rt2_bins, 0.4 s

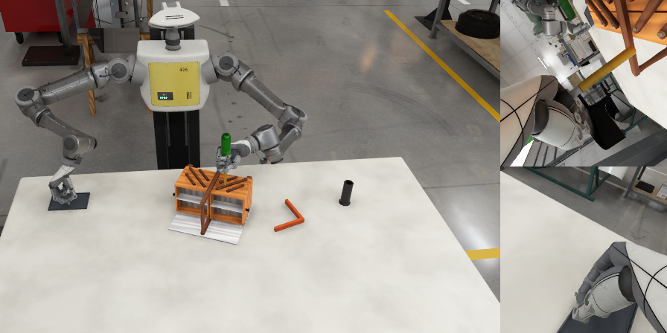R 561 -435 42, 28 26 -92, 24 -95 -20, 0, tips 19 45 123, 19 56 124, 7 47 75, -11 44 67. L 757 141 298, 90 -42 -13, 43 90 8, 0, tips 23 -65 115, 22 -42 71, 6 -40 72, -11 -39 64. Base. Camera 2077 -5 1333, -78 15 -60, 15 99 5

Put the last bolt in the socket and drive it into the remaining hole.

0 160 191 142 165 99 157 255 128 128 128 128 128 128 128 128 128 128 128 128 159 74 125 124 182 160 255 128 128 128 128 128 128 128 128 128 128 128 128 128 128 128
